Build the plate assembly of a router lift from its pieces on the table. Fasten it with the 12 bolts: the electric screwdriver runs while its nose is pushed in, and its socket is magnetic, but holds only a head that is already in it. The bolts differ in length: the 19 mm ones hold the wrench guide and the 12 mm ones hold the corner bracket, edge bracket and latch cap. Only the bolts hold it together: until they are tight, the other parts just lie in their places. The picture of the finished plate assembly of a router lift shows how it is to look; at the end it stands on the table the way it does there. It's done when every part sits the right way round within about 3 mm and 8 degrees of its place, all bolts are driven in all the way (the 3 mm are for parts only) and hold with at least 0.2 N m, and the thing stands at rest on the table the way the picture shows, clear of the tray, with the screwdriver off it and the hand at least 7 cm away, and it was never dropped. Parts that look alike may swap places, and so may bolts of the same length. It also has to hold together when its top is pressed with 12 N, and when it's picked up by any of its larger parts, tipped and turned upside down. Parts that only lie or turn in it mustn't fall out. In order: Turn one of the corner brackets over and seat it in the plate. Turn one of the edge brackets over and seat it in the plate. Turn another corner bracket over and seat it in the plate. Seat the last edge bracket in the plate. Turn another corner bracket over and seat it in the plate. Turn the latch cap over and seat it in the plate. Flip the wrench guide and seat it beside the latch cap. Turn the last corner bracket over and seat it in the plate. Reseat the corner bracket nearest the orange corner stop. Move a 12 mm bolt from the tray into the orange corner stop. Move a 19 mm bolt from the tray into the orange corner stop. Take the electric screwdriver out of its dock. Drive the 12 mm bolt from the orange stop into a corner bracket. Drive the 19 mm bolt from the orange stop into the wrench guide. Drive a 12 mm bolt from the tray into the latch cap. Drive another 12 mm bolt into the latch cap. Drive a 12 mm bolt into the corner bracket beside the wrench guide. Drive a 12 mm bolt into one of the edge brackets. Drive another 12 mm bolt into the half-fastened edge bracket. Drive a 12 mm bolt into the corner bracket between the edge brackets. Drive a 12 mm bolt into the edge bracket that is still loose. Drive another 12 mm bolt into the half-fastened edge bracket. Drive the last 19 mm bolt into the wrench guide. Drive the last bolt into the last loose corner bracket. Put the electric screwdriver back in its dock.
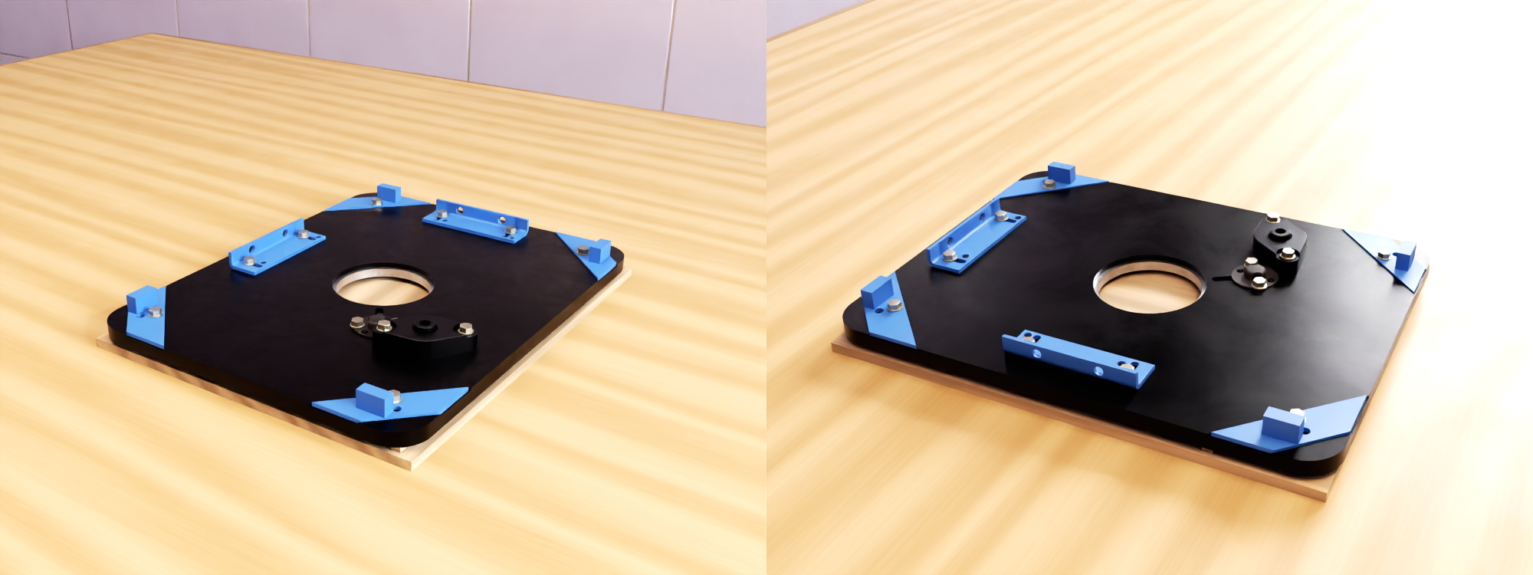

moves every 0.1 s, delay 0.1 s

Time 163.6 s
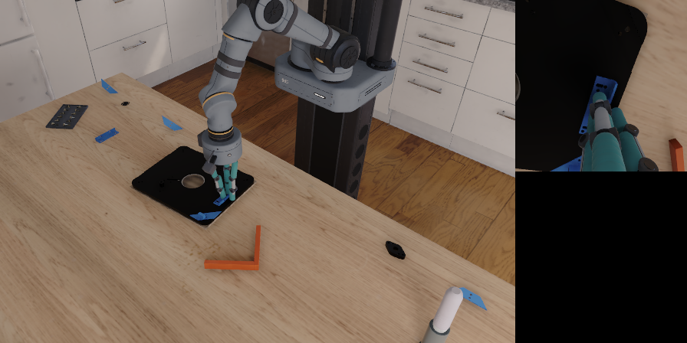C540 R481717483503600499591498542019e504594502

hold
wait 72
R500502500
R500499500
R500495501
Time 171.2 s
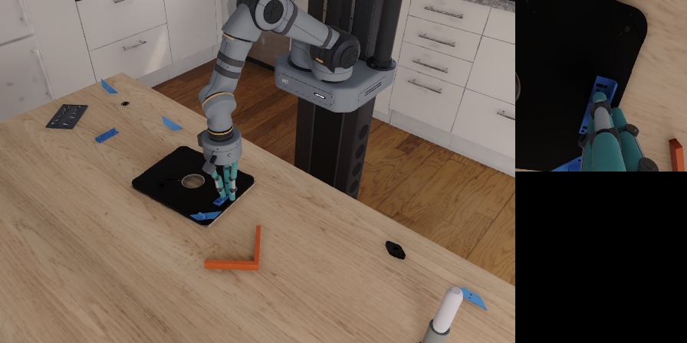C540 R481717483503600499591497542019e504594502

R499490501
R495488506501502499500
R490488512503505499500
R483490521505508500522
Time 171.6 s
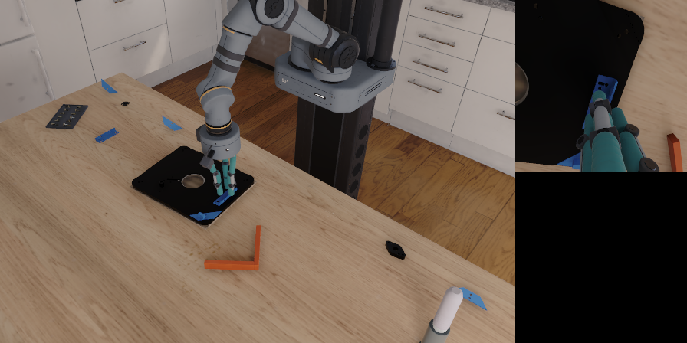C540 R479712486504600501592496538020e504591504

R477493530507510500500
R472496537508513500500
R469498542509514501500
R468499543509515501500
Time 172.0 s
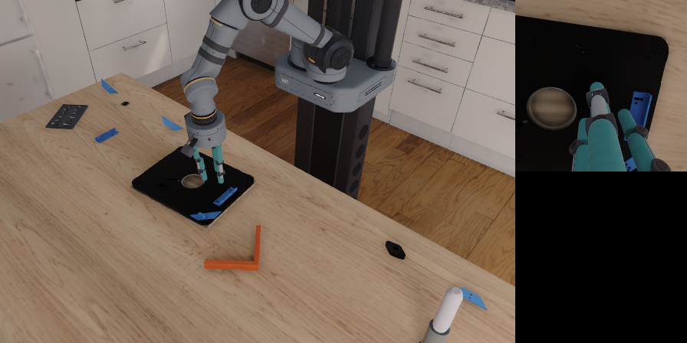C540 R468710501505599511598493521042e497590509

R467499542509515500500
R468498541510515500500
R469498541510515500500
R468497542510515500500
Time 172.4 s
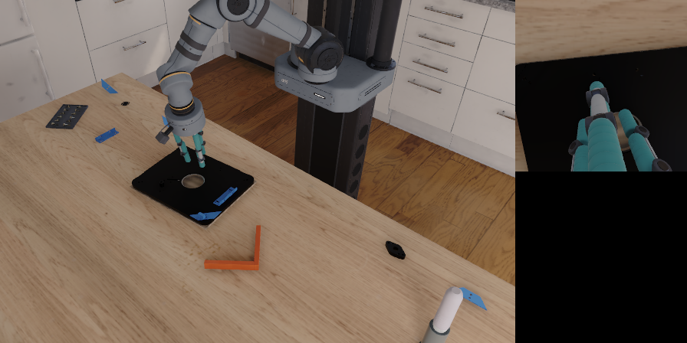C540 R454709519509597523600492497042e485594515

R467498542509514500500
R467499543509514500500
R468499543510514500500
R469499542510514500500
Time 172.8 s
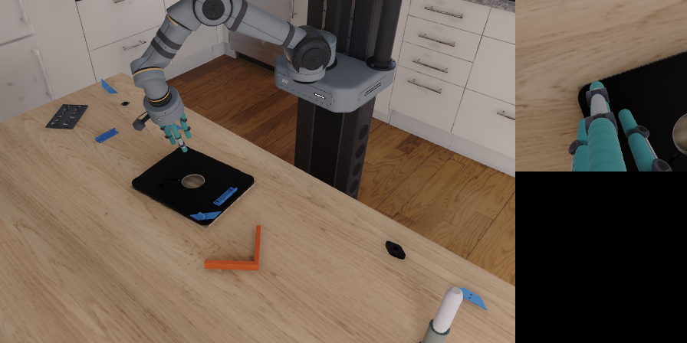C540 R440708538516593533596493474042e471600522

R469500543510515500500
R469499543509515499500
R468498543509514499500
R469497540509513499500
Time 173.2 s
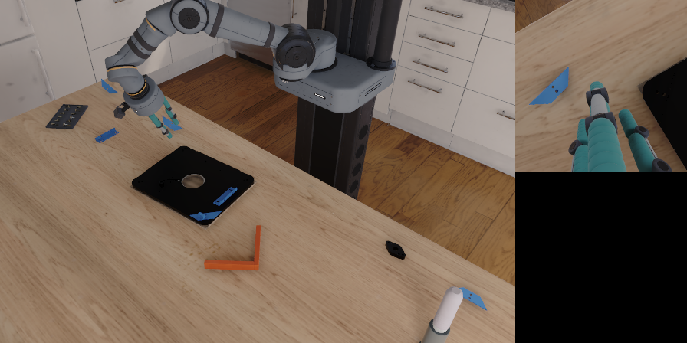C540 R427707556526587541588496452042e455610532

R474498535508511499500
R481499527506508499500
R487499519504505500500
R492499510503503501500
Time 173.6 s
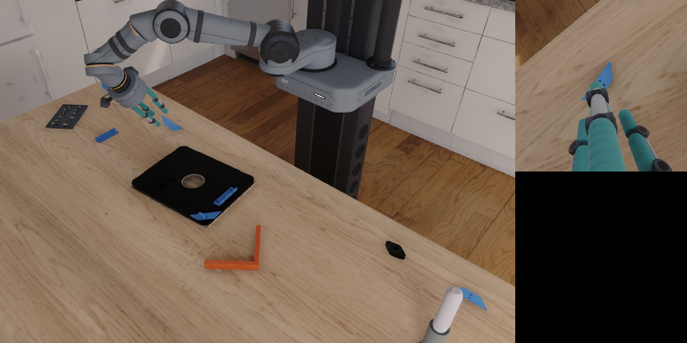C540 R418707569534583545581500441042e445618540

hold
hold
hold
hold
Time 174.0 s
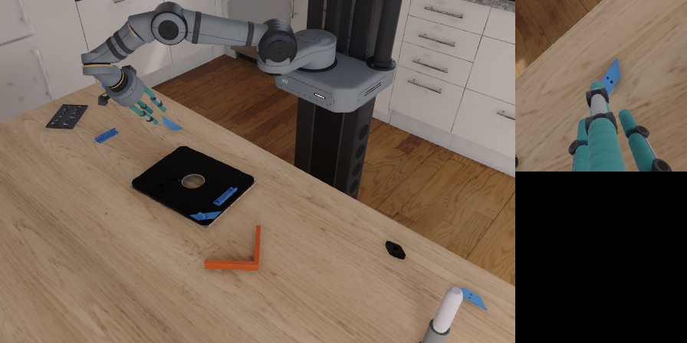C540 R417707569533582546580501440042e444619540

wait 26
R500501501
R502505503
R504511505
R506517508
